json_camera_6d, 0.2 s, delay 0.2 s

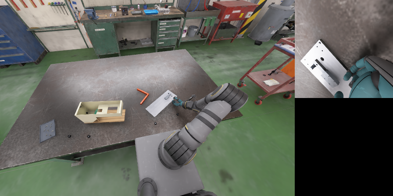R 214 9 837, -72 -56 41, 0 59 81, 15, tips 14 20 91, 14 58 92, 5 37 62. Base. Camera 1493, 0 -59 -80
{"arm": {"position": [0.214, 0.009, 0.837], "rotation": [0.695, -0.581, 0.424, 0.002, 0.591, 0.807], "gripper": 0.015, "thumb": [0.014, 0.020, 0.091], "index": [0.014, 0.058, 0.092], "middle": [0.005, 0.037, 0.062]}, "base": [0.000, 0.000, 0.000]}

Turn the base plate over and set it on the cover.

{"arm": {"position": [0.217, 0.011, 0.835], "rotation": [0.695, -0.581, 0.424, 0.002, 0.591, 0.807], "gripper": 0.019, "thumb": [0.014, 0.018, 0.090], "index": [0.013, 0.060, 0.091], "middle": [0.005, 0.037, 0.062]}, "base": [0.000, 0.000, 0.000]}
